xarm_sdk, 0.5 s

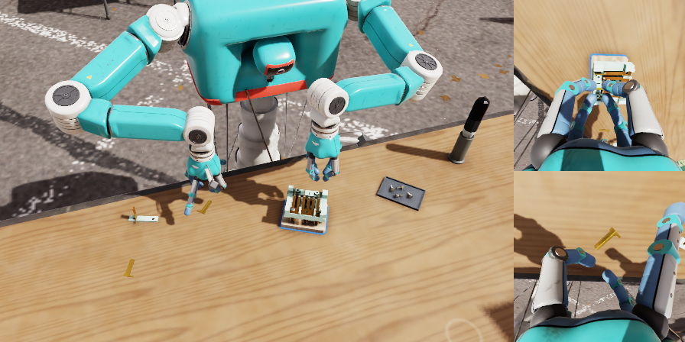R 355 -258 49, 0 0 -100, -67 -74 -1, 19, tips 0 -16 111, 94 0 110, 0 16 111, -96 0 108. L 459 11 129, 11 0 -99, 93 36 11, 16, tips 0 15 123, 15 0 123, 0 -15 123, -15 0 124. Base. Camera 1122 -371 922, -66 21 -72, 30 95 1
right.set_servo_cartesian([354.9, -257.5, 48.5, -179.7, -0.1, -42.2])
right.set_gripper_position(127)
right.move_thumb(0.0, -16.3, 110.9)
right.move_index(94.5, 0.0, 110.2)
right.move_middle(0.0, 16.0, 110.7)
right.move_ring(-96.4, 0.0, 108.4)
left.set_servo_cartesian([459.2, 11.5, 128.8, 173.8, 2.1, 110.8])
left.set_gripper_position(109)
left.move_thumb(0.0, 15.1, 122.6)
left.move_index(14.7, 0.0, 123.2)
left.move_middle(0.0, -14.6, 123.0)
left.move_ring(-14.6, 0.0, 123.5)
base.move(0.0, 0.0, 0.0)

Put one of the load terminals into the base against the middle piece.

right.set_servo_cartesian([360.3, -257.9, 33.1, -179.7, -0.1, -42.5])
right.set_gripper_position(129)
right.move_thumb(0.0, -16.4, 110.9)
right.move_index(96.7, 0.0, 108.7)
right.move_middle(0.0, 16.3, 110.7)
right.move_ring(-96.6, 0.0, 108.0)
left.set_servo_cartesian([459.2, 11.5, 128.6, 173.8, 2.2, 110.9])
left.set_gripper_position(110)
left.move_thumb(0.0, 15.7, 122.5)
left.move_index(14.8, 0.0, 123.2)
left.move_middle(0.0, -15.1, 122.9)
left.move_ring(-14.4, 0.0, 123.6)
